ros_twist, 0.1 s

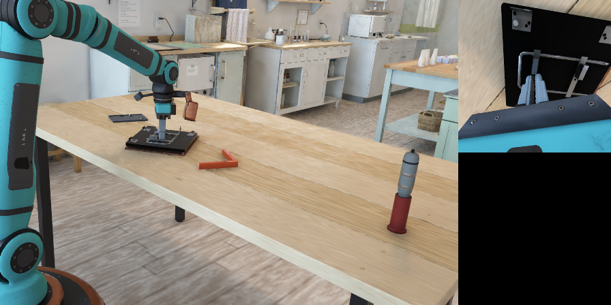R 667 113 807, 0 0 -100, 59 81 0, 6. Base. Camera -366 -1097 1297, 72 62 -32, 67 -74 7

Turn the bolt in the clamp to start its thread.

twist: {linear: {x: -0.014, y: -0.004, z: 0.000}, angular: {x: 0.00, y: -0.01, z: -1.70}}
gripper: {position: 0.005}
cmd_vel: {linear: {x: 0.000, y: 0.000}, angular: {z: 0.00}}
